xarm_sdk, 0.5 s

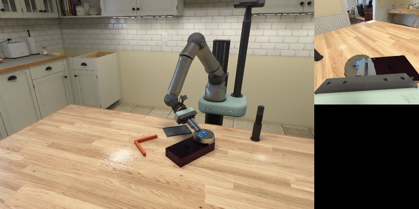R 615 -30 105, 51 75 -41, 83 -56 0, 6. Base. Camera 1518 95 608, -87 -32 -38, -34 94 -2
arm.set_servo_cartesian([615.4, -30.5, 104.9, 179.6, -65.7, 56.2])
arm.set_gripper_position(46)
base.move(0.0, 0.0, 0.0)

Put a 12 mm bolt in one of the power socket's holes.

arm.set_servo_cartesian([614.5, -30.3, 100.5, 179.6, -65.7, 56.2])
arm.set_gripper_position(2)
base.move(0.0, -0.1, 0.0)
